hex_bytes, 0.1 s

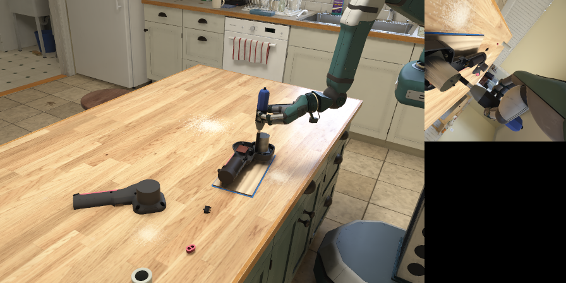R 183 468 1075, -92 14 36, -36 8 -93, 26, tips 16 26 124, 24 68 126, 6 67 125. Base. Camera 653, 2 47 88, 100 -4 0

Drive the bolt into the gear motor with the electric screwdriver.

800800800800800800E1F800800800800800800800800800800800800
